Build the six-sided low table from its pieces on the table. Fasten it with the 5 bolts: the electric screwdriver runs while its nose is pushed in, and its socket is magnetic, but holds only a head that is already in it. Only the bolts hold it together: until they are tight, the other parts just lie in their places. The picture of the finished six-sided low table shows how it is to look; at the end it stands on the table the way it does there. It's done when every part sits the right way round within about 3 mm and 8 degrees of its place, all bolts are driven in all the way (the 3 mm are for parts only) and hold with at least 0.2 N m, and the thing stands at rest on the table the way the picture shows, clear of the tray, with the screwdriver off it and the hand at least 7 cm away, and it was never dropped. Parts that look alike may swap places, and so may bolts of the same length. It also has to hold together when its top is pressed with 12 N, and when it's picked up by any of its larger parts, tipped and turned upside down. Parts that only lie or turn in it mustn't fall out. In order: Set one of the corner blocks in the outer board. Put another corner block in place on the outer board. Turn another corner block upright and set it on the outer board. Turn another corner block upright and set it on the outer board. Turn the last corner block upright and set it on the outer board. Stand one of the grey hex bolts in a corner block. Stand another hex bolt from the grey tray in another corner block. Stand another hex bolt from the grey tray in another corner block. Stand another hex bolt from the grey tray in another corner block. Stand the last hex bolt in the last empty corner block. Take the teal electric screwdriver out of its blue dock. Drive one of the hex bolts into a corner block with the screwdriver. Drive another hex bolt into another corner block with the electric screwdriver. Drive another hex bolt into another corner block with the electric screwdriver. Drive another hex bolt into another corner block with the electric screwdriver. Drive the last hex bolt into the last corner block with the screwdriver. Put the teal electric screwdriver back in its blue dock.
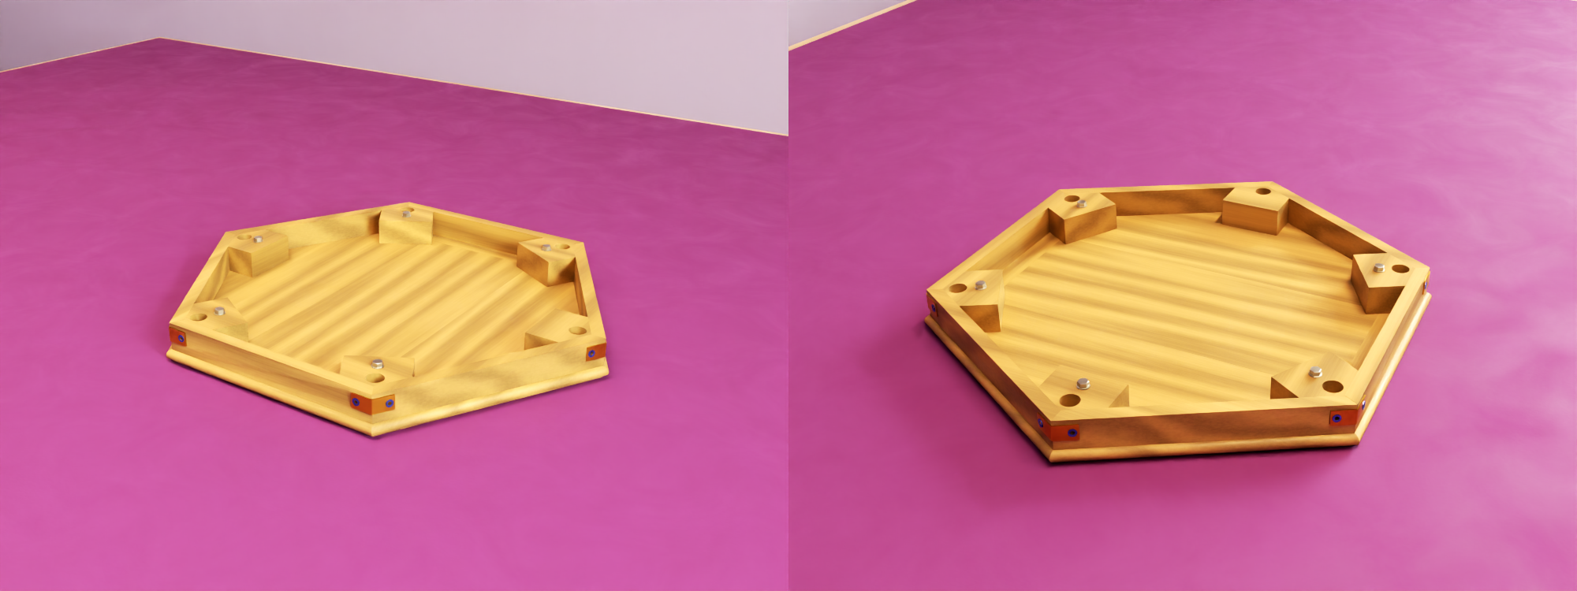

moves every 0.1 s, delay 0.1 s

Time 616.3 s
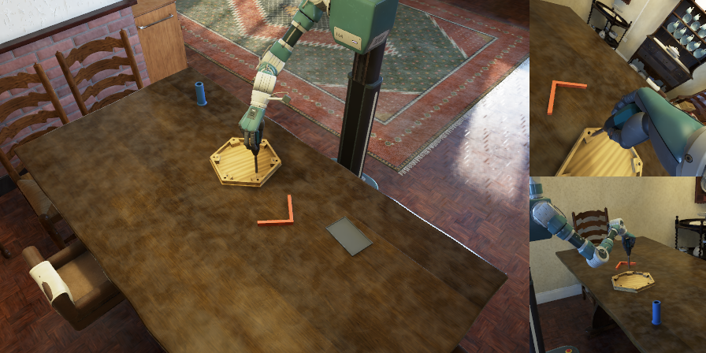C546 R485759539503600491446495416025t515526624i523564625m507568625r490543556l478542551e501741642

R500500500
R501500500
R501501500
R501501500
R501501500
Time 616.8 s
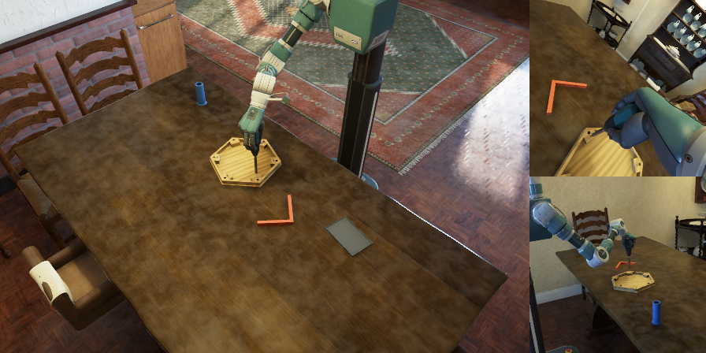C546 R484760539503600492446495416025t515526624i523564625m507568625r490543556l478542551e502741642

R501501500
R502502500i499490497
R502502500
R502503500
R502502500
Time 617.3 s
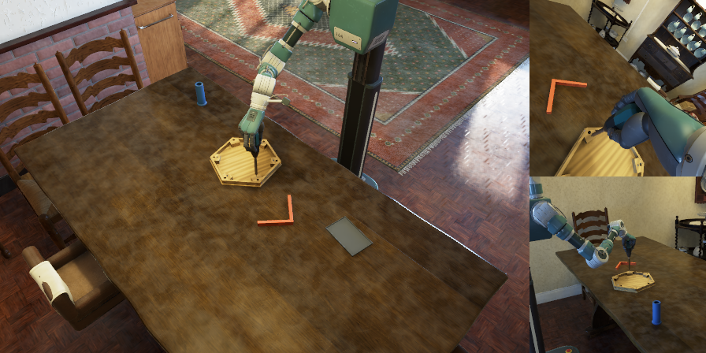C546 R484762539503600491446495416025t515526624i524564625m507568625r490543556l478542551e502742643

R502502500
R502501499
R502501499t503530489
hold
hold
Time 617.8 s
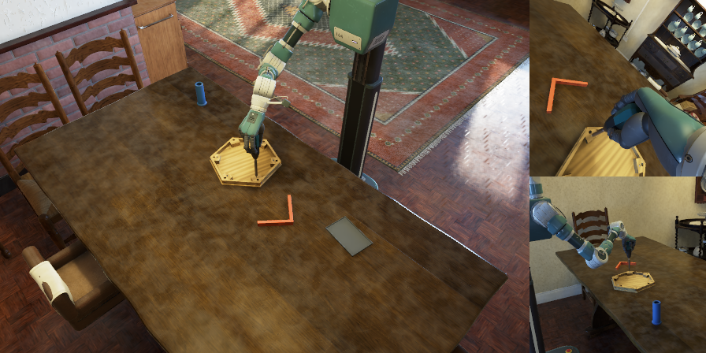C546 R484764539503600492446495416025t516526624i524564625m507568625r490543556l478542551e503742643

hold
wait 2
R501499500
R501502500
R502506501
R502508501
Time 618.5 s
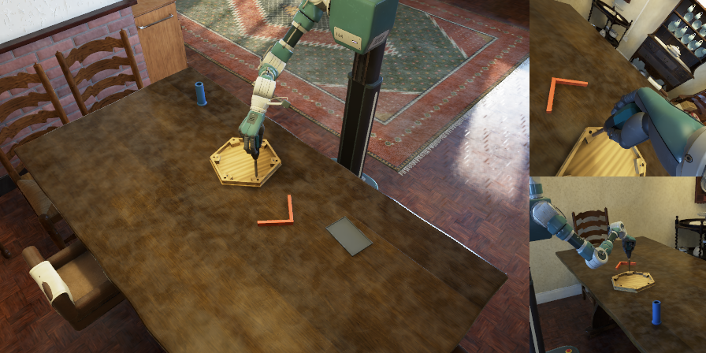C546 R484765539503600492446495416025t516526624i524564625m507568625r490543556l478542551e503742643

R501507500
R501508500
hold
hold
R501506501
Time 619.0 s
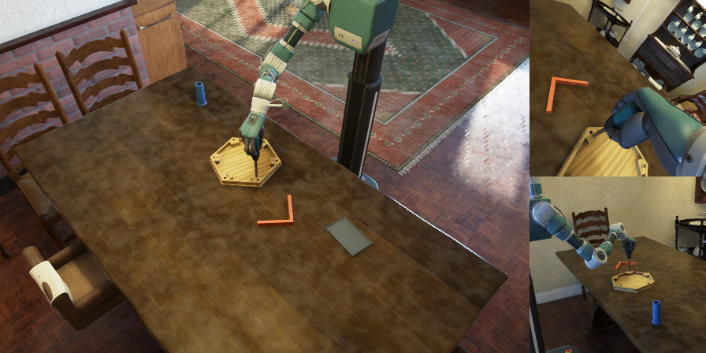C546 R484766538503600491446494416025t516526624i524564625m507568625r490543556l478542551e503743643

hold
R502506502
hold
hold
R501506501t501529489
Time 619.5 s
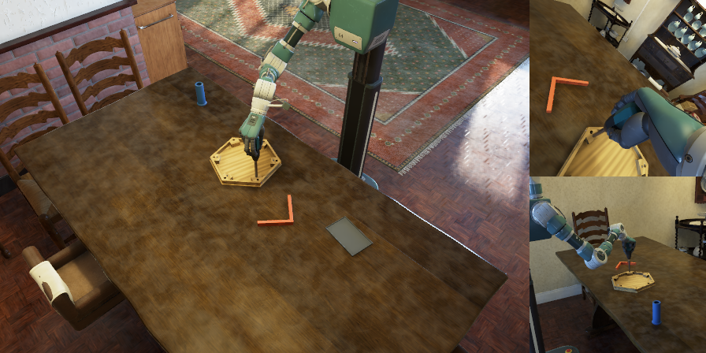C546 R484766538503600491446494416025t516526624i524564625m507568625r490543556l478542551e503743643

hold
R502506501
hold
R502506502
hold
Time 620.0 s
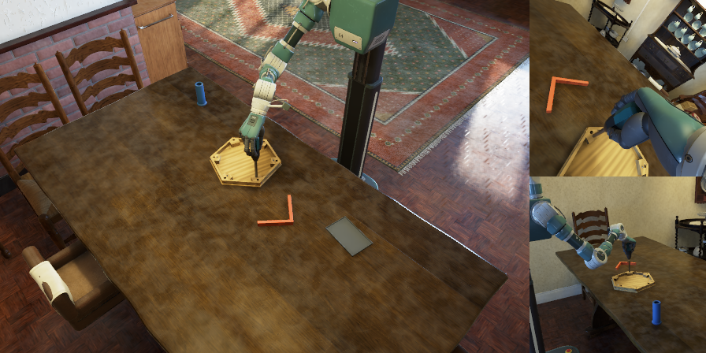C546 R485767538503600491446494416025t516526624i524564625m507568625r490543556l478542551e503743643

R501507502
hold
hold
hold
hold
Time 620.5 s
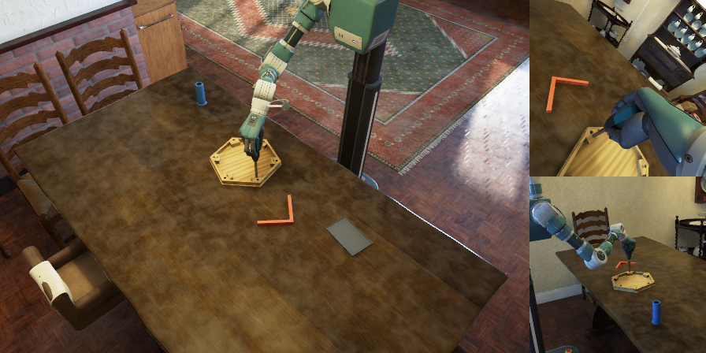C546 R484767538503600491446494416025t516526624i524564625m507568625r490543556l478542551e503743643

hold
hold
R502507501
hold
hold
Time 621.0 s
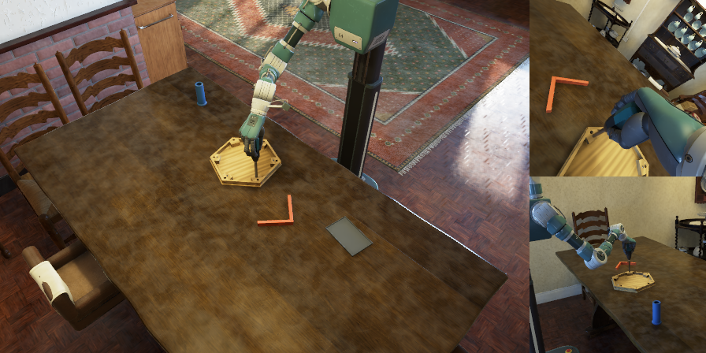C546 R484767538503600491446494416025t516526624i524564625m507568625r490543556l478542551e504743643

R501506502
hold
hold
hold
R502507502
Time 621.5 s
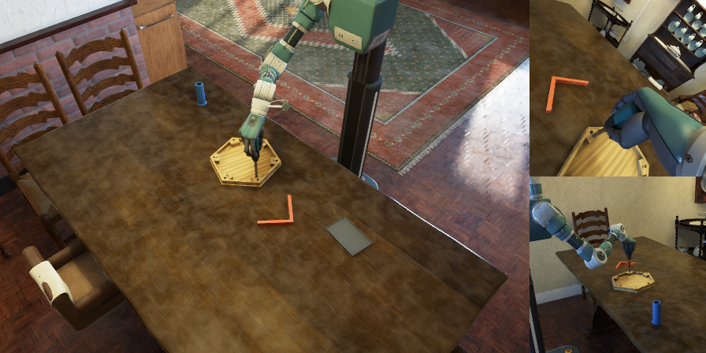C546 R484767538503600491446494416025t516526624i524564625m507568625r490543556l478542551e504743643

hold
hold
R501506501
hold
hold
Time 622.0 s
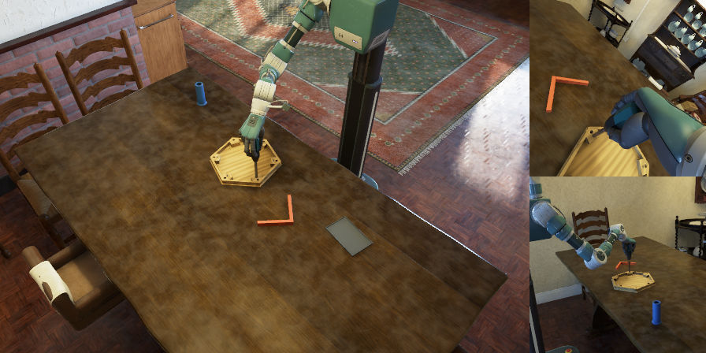C546 R484768538503600491446494416025t516526624i524564625m507568625r490543556l478542551e504743643

R502506502t501529489
hold
hold
R501507501
hold
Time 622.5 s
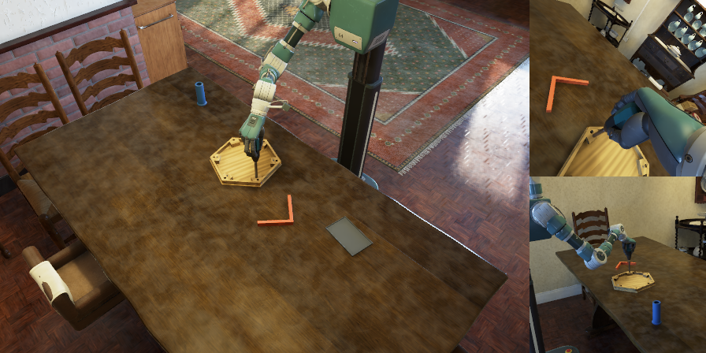C546 R484768538503600491446494416025t516526624i524564625m507568625r490543556l478542551e504743643

hold
R502506502t501529490
hold
hold
hold
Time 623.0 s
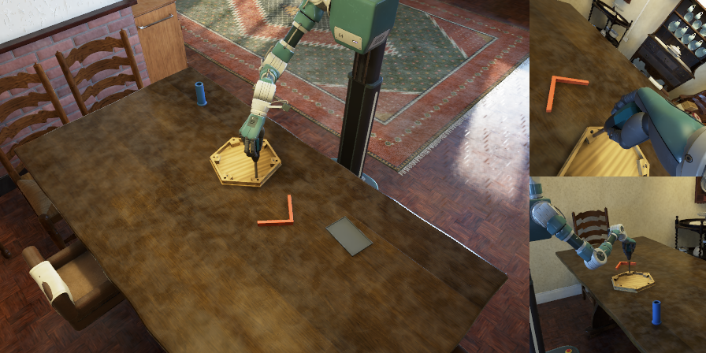C546 R484768538503600491446494416025t516526624i524564625m507568625r490543556l478542551e504743643

R501506501
hold
R502506501
Rm498481492
Rt510530490i498494498m497480491
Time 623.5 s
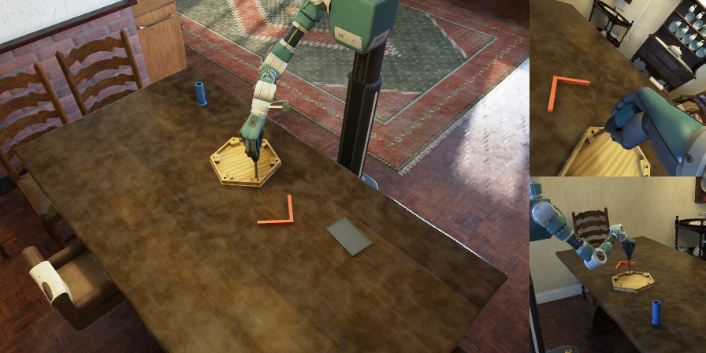C546 R485768538504600491447494415025t511526624i524563625m508569625r490544556l478542551e504743643

Ri498493497
R501507502t506529489i498491497
Rt503529489m499481492
hold
Rt500528490i499489497
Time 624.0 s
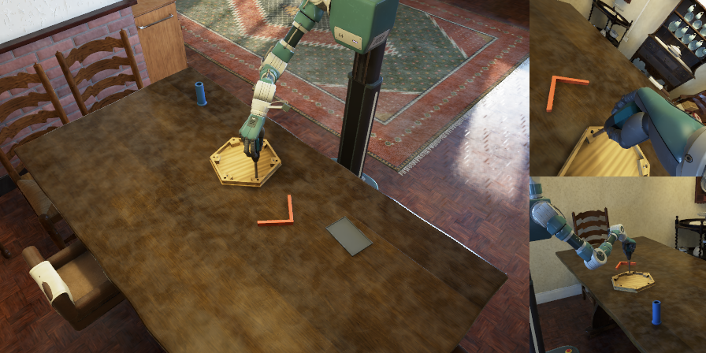C546 R484768538503600491446494416024t517527624i523565625m506568624r490543556l478542551e504743643

hold
hold
hold
hold
hold
